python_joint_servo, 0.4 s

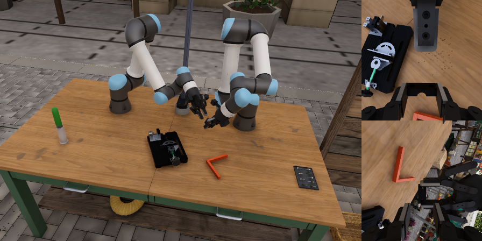R joints 63 21 123 201 112 90, 302 157 211, 69 53 -49, 24 48 84, 33. L joints -6 -14 127 94 63 30, 367 208 189, -24 -49 -84, -68 70 -21, 39. Camera 1505 226 1048, -79 -12 -60, -18 98 3
right.servo_j([1.107, 0.360, 2.146, 3.511, 1.963, 1.570])
right.gripper.move(0.033)
left.servo_j([-0.108, -0.248, 2.216, 1.636, 1.100, 0.523])
left.gripper.move(0.039)

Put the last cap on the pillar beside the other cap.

right.servo_j([1.082, 0.404, 2.105, 3.505, 1.945, 1.560])
left.gripper.move(0.030)
